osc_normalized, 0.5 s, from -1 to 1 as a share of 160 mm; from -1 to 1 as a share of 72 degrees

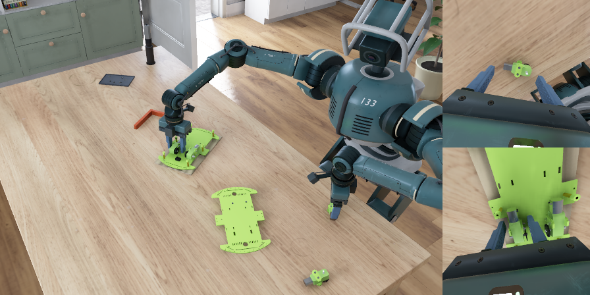R 560 -402 26, 0 0 -100, -52 86 0, 45. L 302 157 65, -15 -15 -98, -69 -70 21, 88. Base. Camera 1114 763 1017, -43 -66 -61, -84 54 0

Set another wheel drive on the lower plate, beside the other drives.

[-0.004, -0.008, 0.261, 0.000, 0.000, 0.000, 0.17, -0.061, -0.033, -0.193, -0.003, -0.005, 0.001, -0.60, 0.000, 0.000, 0.000]
